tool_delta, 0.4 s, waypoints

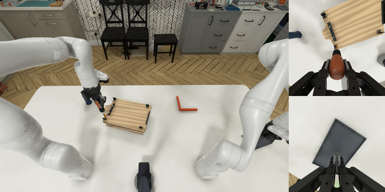R 720 777 320, 0 100 0, -73 0 68, 2. L -243 560 415, -1 100 -3, 83 -1 -56, 34. Camera 1581, 0 77 63, 100 0 0

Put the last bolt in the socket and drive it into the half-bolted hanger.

R500500500500500500498 L499500494500500501466
